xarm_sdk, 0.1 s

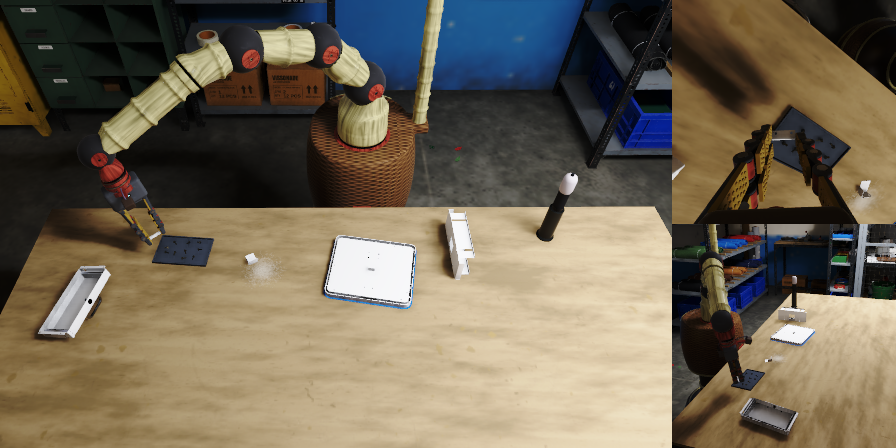R 458 -581 825, 4 22 -97, -56 81 16, 30. Base. Camera 1374 -85 1893, -66 0 -75, 0 100 0
arm.set_servo_cartesian([457.9, -580.9, 825.0, 170.6, 9.0, -147.0])
arm.set_gripper_position(195)
base.move(0.0, 0.0, 0.0)

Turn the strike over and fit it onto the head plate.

arm.set_servo_cartesian([474.9, -531.1, 830.5, 166.6, 14.8, -143.3])
arm.set_gripper_position(0)
base.move(0.0, -0.2, 0.0)
